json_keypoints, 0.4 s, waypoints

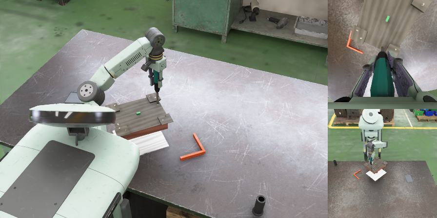R 770 12 325, 0 -1 -100, 35 94 -1, 27. Base. Camera -470 -560 1448, 67 29 -69, 39 -92 -1
{"arm": {"points": [769.9, 13.0, 445.3, 762.1, -10.1, 325.5, 778.3, 33.7, 325.1]}, "base": [0.0, 0.0, 0.000]}

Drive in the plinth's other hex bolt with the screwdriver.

{"arm": {"points": [767.3, 12.2, 460.6, 766.0, 2.5, 340.6, 770.5, 22.3, 340.7]}}
